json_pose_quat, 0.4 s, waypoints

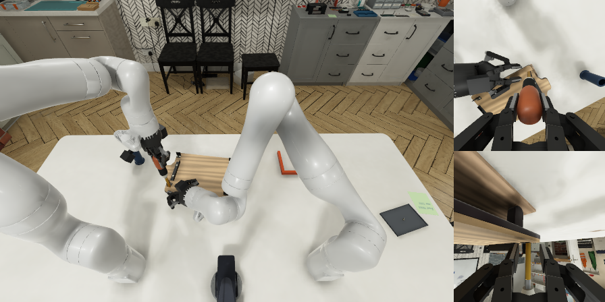R 303 193 873, 52 62 -59, -77 64 0, 34. L 337 227 1025, 0 1 -100, 60 80 1, 34. Camera -84 -1 1581, 63 -1 -77, -1 -100 0
{"right": {"position": [0.303, 0.193, 0.873], "rotation": [0.409, -0.377, 0.808, 0.192], "gripper": 0.034}, "left": {"position": [0.337, 0.227, 1.025], "rotation": [0.002, -0.314, -0.949, -0.004], "gripper": 0.034}}

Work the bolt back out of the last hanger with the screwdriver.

{"right": {"rotation": [0.409, -0.378, 0.808, 0.192]}, "left": {"position": [0.337, 0.227, 1.031], "rotation": [0.006, -0.322, -0.947, 0.003], "gripper": 0.025}}
